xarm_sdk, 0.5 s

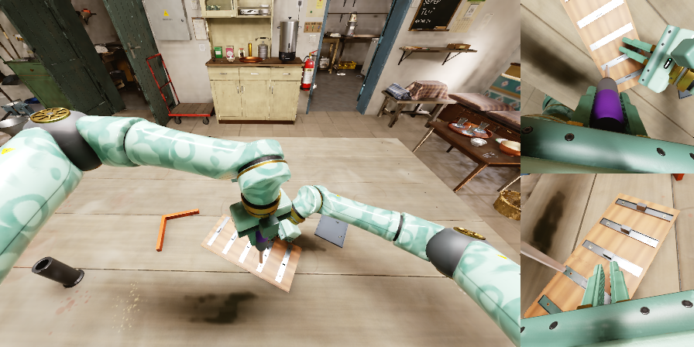R 435 4 807, -23 70 -68, 95 32 0, 10. L 362 5 959, 0 -1 -100, 43 -90 0, 33. Base. Camera 165 2 1339, 73 2 -68, 2 -100 0
right.set_servo_cartesian([434.7, 4.4, 807.2, 179.6, -47.3, 108.7])
right.set_gripper_position(77)
left.set_servo_cartesian([361.7, 5.1, 958.7, 179.8, 0.3, 25.7])
left.set_gripper_position(258)
base.move(0.0, 0.0, 0.0)

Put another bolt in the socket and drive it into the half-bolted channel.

right.set_servo_cartesian([433.8, 6.3, 782.3, 180.0, -44.8, 108.4])
left.set_servo_cartesian([360.2, 6.0, 953.2, 179.9, 0.4, 25.6])
left.set_gripper_position(181)
base.move(0.0, -0.1, 0.0)
